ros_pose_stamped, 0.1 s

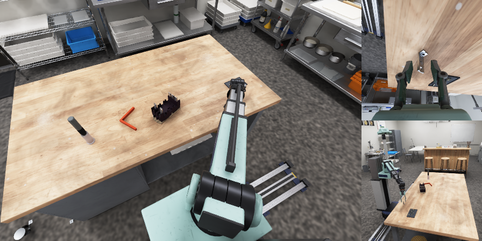R 528 -509 51, 14 -34 -93, 92 40 0, 42. Base. Camera 20 138 899, 52 -25 -82, -44 -90 0
pose: {position: {x: 0.5283, y: -0.5085, z: 0.0506}, orientation: {x: 0.537, y: 0.823, z: -0.103, w: 0.154}}
gripper: {position: 0.0419}
base: {forward: 0.0000, left: 0.0000, turn_left: 0.000}

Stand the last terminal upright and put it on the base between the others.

pose: {position: {x: 0.5282, y: -0.5109, z: 0.0517}, orientation: {x: 0.467, y: 0.874, z: -0.065, w: 0.116}}
